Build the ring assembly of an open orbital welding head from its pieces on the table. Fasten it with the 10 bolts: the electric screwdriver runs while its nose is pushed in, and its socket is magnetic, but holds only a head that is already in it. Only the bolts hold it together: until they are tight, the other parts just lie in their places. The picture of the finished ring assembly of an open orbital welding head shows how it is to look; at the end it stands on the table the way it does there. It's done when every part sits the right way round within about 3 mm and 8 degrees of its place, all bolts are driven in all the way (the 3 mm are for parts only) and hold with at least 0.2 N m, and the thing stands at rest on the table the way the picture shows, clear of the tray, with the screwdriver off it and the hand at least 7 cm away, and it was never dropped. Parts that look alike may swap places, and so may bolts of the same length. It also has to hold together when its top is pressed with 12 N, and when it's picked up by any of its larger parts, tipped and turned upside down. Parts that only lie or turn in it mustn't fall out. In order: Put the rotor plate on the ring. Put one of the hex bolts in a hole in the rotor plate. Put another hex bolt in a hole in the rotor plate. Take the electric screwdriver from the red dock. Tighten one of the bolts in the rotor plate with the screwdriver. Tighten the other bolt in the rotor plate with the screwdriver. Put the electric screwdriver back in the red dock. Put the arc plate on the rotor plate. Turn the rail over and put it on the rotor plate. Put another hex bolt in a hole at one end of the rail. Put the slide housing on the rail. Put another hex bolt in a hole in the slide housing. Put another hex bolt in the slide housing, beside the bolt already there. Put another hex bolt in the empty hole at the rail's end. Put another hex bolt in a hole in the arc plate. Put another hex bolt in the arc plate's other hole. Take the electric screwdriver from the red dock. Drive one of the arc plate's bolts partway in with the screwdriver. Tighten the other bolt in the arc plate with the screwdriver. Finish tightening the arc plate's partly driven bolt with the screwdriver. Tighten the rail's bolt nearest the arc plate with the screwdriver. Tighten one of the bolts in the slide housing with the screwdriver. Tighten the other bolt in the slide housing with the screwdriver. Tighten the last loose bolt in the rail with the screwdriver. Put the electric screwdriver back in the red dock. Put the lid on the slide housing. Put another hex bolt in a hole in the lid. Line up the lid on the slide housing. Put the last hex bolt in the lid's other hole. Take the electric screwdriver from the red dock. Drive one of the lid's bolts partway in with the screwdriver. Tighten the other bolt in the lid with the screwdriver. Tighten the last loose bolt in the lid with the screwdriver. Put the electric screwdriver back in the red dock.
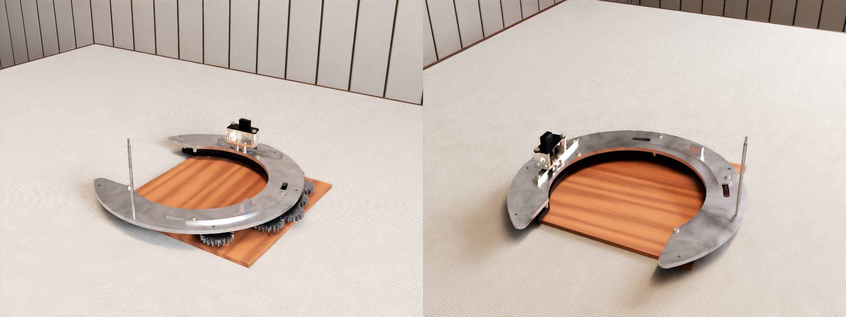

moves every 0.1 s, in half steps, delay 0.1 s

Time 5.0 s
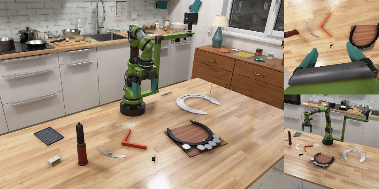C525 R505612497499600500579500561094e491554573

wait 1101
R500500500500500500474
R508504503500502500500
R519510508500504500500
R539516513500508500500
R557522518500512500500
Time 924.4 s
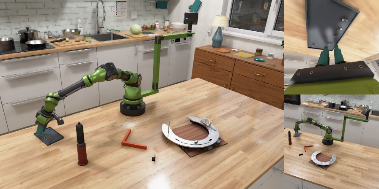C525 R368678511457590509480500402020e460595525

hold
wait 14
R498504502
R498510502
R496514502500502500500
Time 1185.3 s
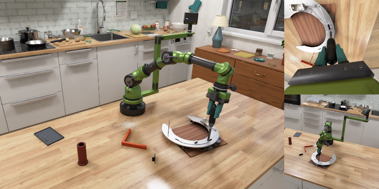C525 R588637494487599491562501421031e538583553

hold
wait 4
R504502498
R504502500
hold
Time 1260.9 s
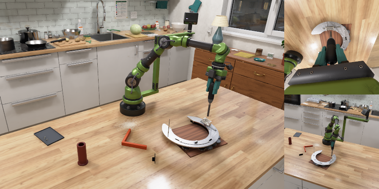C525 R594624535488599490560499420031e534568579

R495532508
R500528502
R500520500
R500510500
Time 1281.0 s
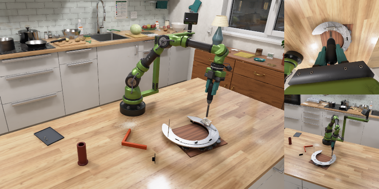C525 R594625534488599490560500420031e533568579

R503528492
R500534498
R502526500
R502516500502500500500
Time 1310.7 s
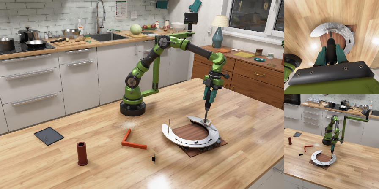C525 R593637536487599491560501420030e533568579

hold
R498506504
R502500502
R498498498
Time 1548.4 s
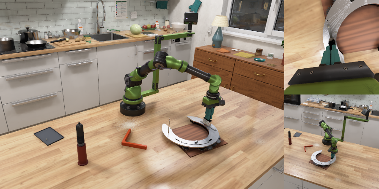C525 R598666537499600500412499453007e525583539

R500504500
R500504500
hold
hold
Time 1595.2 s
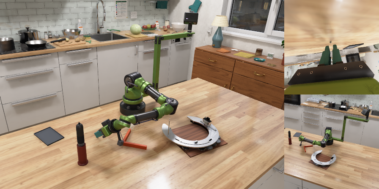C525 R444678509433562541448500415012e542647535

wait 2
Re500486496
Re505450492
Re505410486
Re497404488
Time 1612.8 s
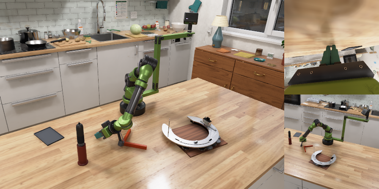C525 R444680510431562537453500412006e509584530

R526428498495490490500
R528416500493488487500
R530412502493486483500e469424588
R534412503493484481500
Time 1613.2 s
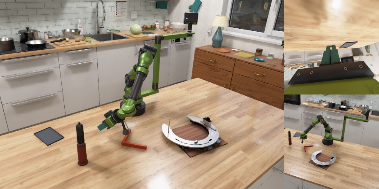C525 R449665509433568530459500409006e508571543

R544420497494484479500
R563432491494482477500
R577444486494482477500
R586460483494482477500
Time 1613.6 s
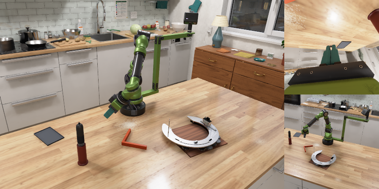C525 R460647508442580517472500404006e500558562

R590474481496482480500
R592484479496484480500
R592492479496486480500
R594498479498486480500
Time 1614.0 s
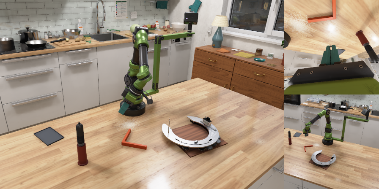C525 R479641504454589506485499401006e498556570

R594502481497484482500
R593502487497484482500
R595500493500486480500
R596500499500486480500
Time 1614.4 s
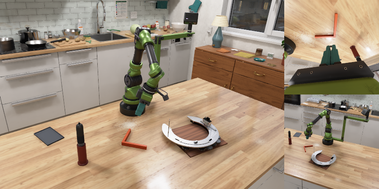C525 R500641500467594500496498400006e501556569

R596498507499486482500
R595498513499486482500
R597498520499486482500
R594500525501488482500
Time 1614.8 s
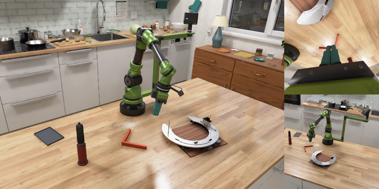C525 R522640501481598497507498400006e503557569

R592500529501488482500
R592500531501486482500
R590498535501488484500
R589498541503488484500
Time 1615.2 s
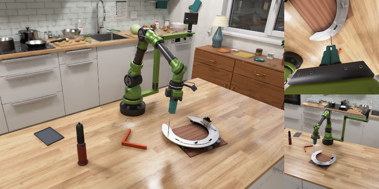C525 R542640507494600496516497401006e506557570

R589500543503488484500
R587502543503488484500
R585504541503486482500
R585508541506486480500
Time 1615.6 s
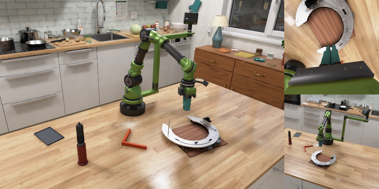C525 R562640516506600498525497403006e509558571

R587516541506486480500
R587524539506484478500
R582532532508482477500
R568544525510480475500
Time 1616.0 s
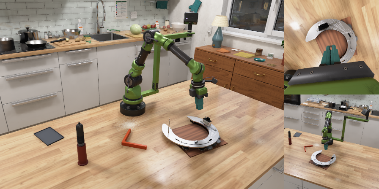C525 R582644525521598504536496407006e514560569

R553554516510480475500
R539558509510482477500
R526554504508484481500
R514548501505490486500
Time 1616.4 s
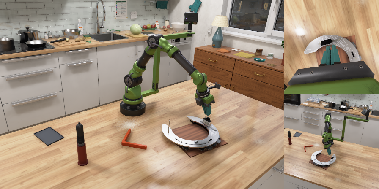C525 R595655529537592515548495413006e519565562

R506538500504494494500
R502528502502498498500
R502516500
R500508500
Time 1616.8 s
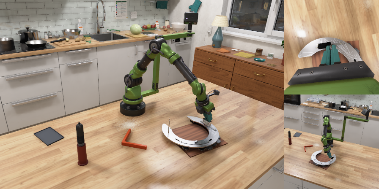C525 R597664529541589520553495415006e521568556

hold
hold
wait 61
R500502500
R498504500
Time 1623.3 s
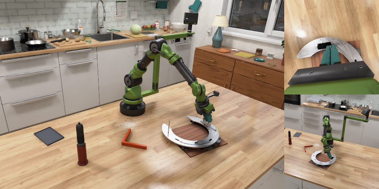C525 R597665529542589520552495415006e522569556

R498506500
R500506500
R502504500
R502502500
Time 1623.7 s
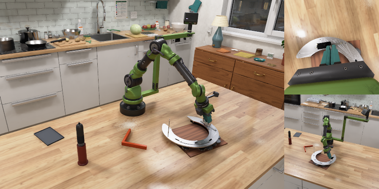C525 R597666529541589520553495415006e522569555

hold
hold
R498502502
hold
R498500500
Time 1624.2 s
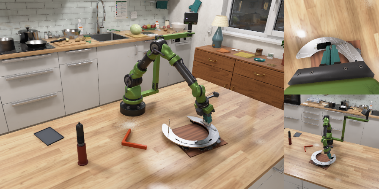C525 R597666529541589520553495415006e522569555

R498500498
hold
R502502498
hold
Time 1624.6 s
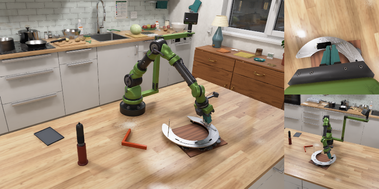C525 R596666529542589520553495415006e522569555

R502500500
hold
R498500500
R498502500
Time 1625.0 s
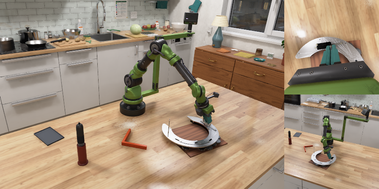C525 R597666529541589520552495415006e522569555

hold
hold
hold
hold
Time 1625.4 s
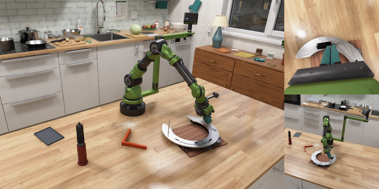C525 R597667529542589520552495415006e522569555

hold
hold
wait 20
R500502500
hold
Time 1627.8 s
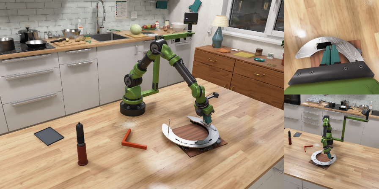C525 R597667529542589520552495415006e522569555

R500502502
R500502502
hold
hold
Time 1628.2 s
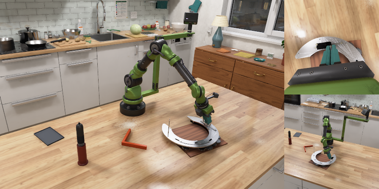C525 R597667529542589520552495415006e522569555

hold
hold
hold
hold
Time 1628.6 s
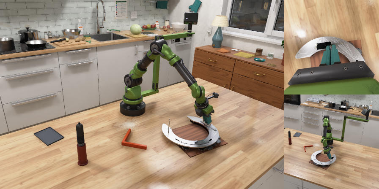C525 R597667529542589520553495415006e522569555

hold
R500500500500500500514
R500500500500500500504
hold
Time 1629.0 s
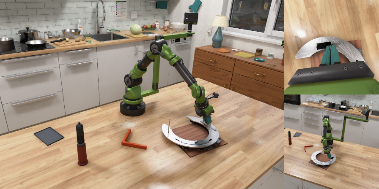C525 R597667529541589520553495415006e522570555

hold
hold
hold
hold
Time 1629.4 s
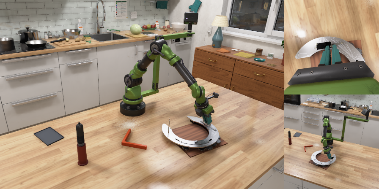C525 R597667529541589520553495415010e522570555

hold
hold
hold
hold
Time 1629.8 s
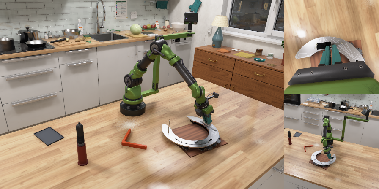C525 R597667529541589520553495415010e522570555

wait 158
R500498500
R496488498
R488476495
R469470486498500502500
R446466476498500506540
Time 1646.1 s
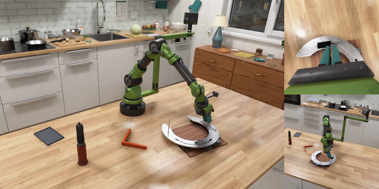C525 R595664529542589520552495415010e521568556

R428468468497502508540
R417472461495502508540
R413476461495502510540
R413478461495504510540
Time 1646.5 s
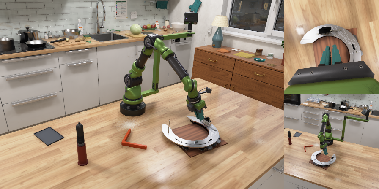C525 R580657522538591517552494415010e513563559

R413476461495502510528
R413476459497502512500
R413478459497502512500
R411480459495502512500
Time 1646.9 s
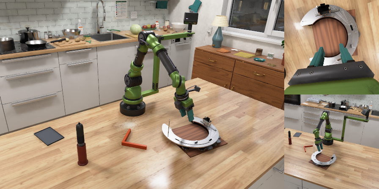C525 R561652514531594513550496414050e506559562

R411482459495504512500
R413482457495504510500
R413480455495502510500
R411480457495502512500
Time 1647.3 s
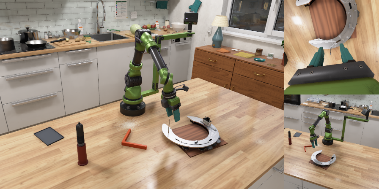C525 R541648505524597509548496413052e501558564

R413480459495504512500
R415482461495504510500
R413482463497502510500
R413482463497502510500
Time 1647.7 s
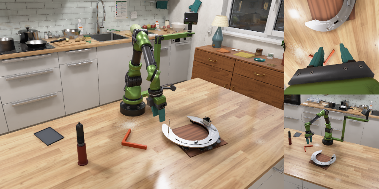C525 R521643496516599505547497412052e497558563

R412482465495502510500
R410480465495504510500
R409482463497504510500
R409486463497502510500
